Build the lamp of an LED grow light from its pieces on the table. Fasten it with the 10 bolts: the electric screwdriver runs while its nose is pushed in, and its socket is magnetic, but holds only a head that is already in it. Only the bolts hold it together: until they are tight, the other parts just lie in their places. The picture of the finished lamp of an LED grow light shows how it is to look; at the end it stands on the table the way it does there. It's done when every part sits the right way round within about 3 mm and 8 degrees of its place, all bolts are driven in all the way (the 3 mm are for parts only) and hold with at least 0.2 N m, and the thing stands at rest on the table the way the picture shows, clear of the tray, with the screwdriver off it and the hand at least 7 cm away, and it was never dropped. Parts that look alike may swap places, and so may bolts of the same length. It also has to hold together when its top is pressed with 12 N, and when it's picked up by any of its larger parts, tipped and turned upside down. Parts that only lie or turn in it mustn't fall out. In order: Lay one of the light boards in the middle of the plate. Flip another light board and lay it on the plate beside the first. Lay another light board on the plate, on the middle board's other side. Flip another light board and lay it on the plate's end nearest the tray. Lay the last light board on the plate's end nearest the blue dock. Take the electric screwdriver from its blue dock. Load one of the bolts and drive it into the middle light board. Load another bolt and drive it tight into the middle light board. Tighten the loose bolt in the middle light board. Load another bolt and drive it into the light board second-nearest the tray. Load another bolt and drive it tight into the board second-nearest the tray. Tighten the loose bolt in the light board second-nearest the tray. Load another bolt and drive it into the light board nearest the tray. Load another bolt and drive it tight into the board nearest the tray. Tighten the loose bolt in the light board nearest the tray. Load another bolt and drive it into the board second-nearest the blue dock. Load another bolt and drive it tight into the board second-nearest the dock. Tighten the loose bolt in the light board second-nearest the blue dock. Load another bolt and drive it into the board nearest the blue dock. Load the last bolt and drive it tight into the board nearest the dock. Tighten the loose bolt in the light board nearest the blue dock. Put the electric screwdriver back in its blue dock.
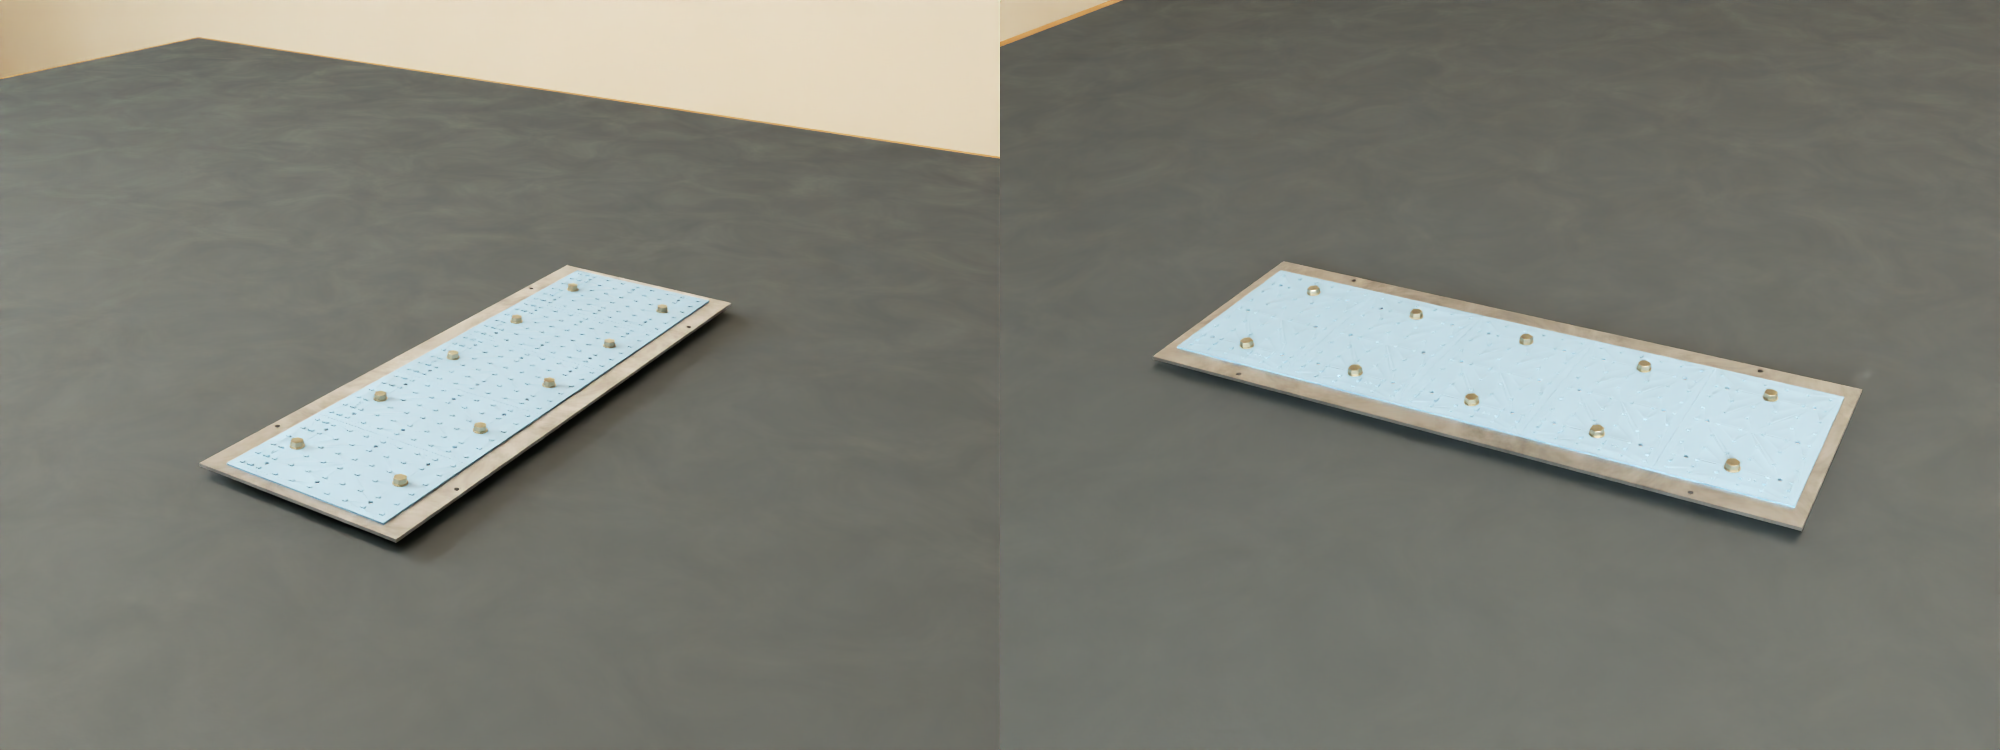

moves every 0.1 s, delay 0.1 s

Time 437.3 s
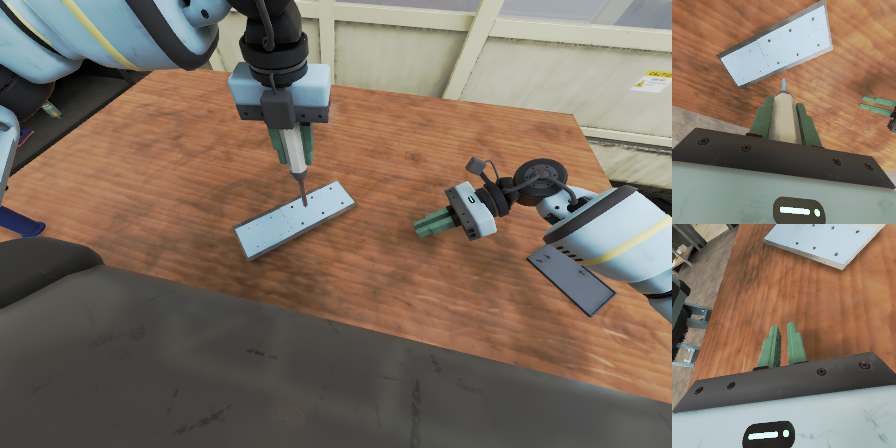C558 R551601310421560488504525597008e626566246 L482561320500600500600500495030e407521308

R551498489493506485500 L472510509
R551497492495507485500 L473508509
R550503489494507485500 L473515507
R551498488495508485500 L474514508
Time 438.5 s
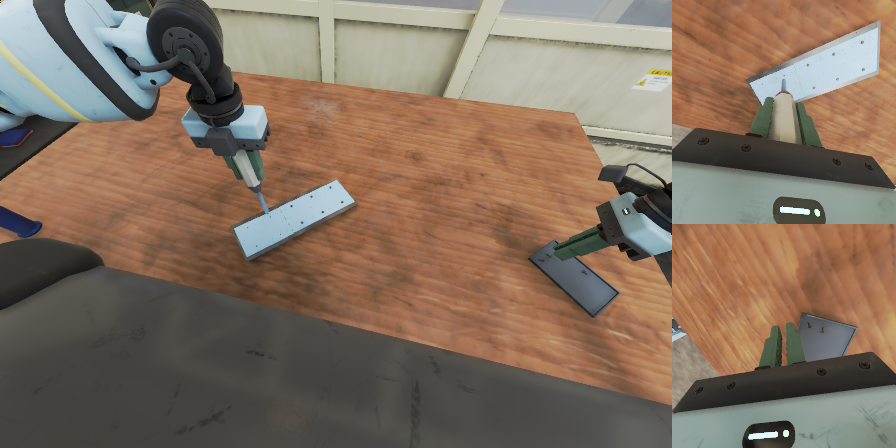C558 R618599295471596495560522577008e642545221 L460579327500600500600500495030e388531299

R550507489499513484500 L500503500
R549513490500513483500 L500501500
R538518492501511485500
R523522495501508489500
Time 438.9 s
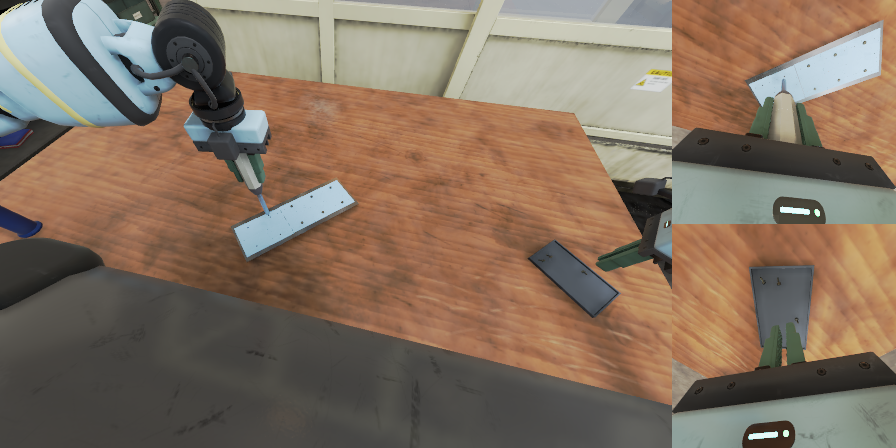C558 R638605291494600498576506564008e643544215 L459580327500600500600500495030e388532299

R511522498501505493500
R503517499
R499510500
hold
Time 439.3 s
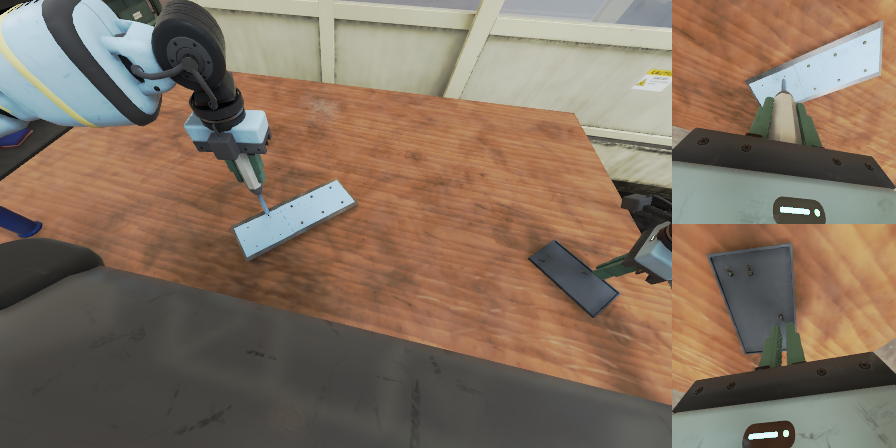C558 R640612291500600499579501561008e643545215 L459580327500600500600500495030e388532299

hold
hold
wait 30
R500503500
R500508500
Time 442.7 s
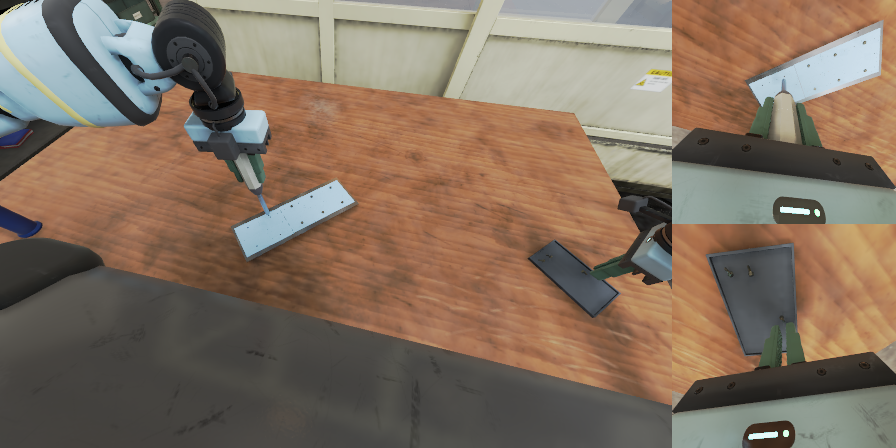C558 R640612291500600499579501561008e642545215 L459580327500600500600500495030e388531299

R500511500500500499500
R500510500
R499507500
R500504500
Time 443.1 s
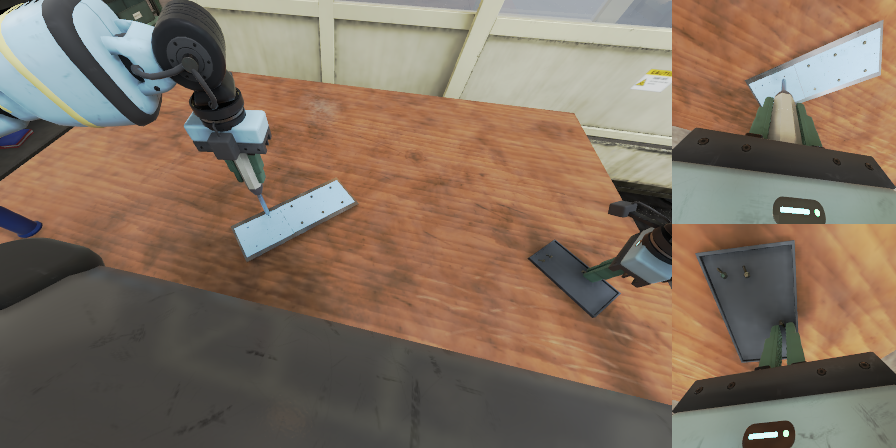C558 R640616291500600499579500561008e642546216 L459580327500600500600500495030e388531299

R500502499
R500501499
hold
hold
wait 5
